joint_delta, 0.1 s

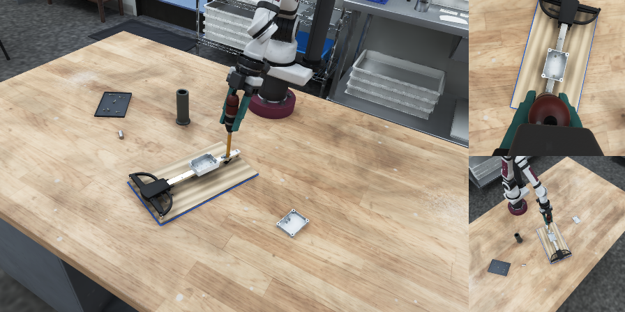R joints -10 11 130 -29 25 37, 368 32 913, 35 -8 -93, -22 -97 0, 32. Camera 1030 378 1448, -68 -33 -66, -50 86 8

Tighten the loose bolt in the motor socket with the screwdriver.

R504501503511491479468
